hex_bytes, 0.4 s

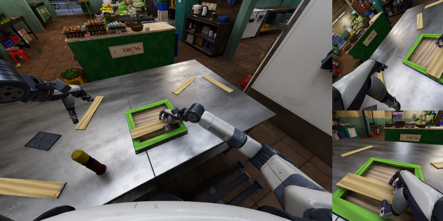R -26 533 375, -54 81 -24, -41 0 91, 31, tips 16 15 110, 16 79 111, 6 45 62, -10 43 56, -21 41 51. L -330 323 300, 0 100 0, 0 0 -100, 96, tips 15 12 123, 21 -106 124, 4 -106 125, -13 -107 122, -28 -104 102. Base. Head 0 48. Camera 589, 0 74 67, 100 0 0

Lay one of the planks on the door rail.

7F47F582F7FC7F180FD4480F8017FF800800800800800800800800800800800800800800800800800800000800800800800800800800800800800800800800800800800800800800800
